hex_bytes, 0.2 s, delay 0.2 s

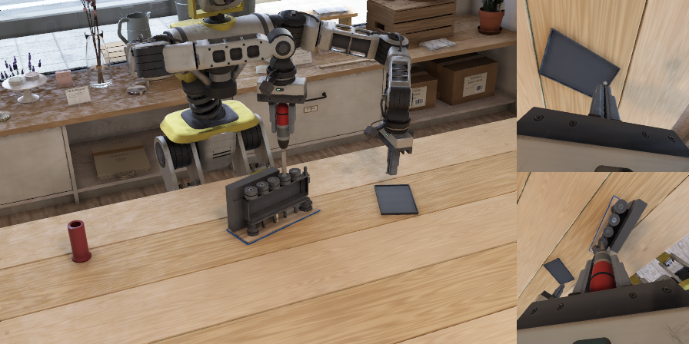R 32 729 1573, 0 100 0, -98 0 22, 31. L 325 926 1705, -3 100 2, -27 -3 96, 2. Base. Camera 1752, -2 47 88, 100 4 0

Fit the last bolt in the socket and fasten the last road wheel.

7F77FA811800800800CEEA158E580F7F5B1E84CFFF800800800
